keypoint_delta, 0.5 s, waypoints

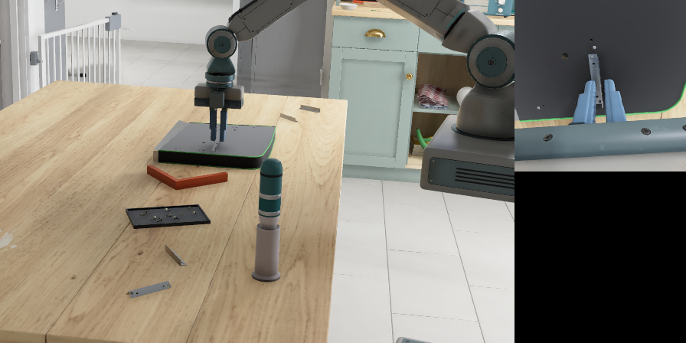R -70 520 1980, 0 100 1, 99 0 -11, 10. Base. Camera 581, 1 29 96, 100 -4 0

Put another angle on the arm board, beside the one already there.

R500487500 B500500500
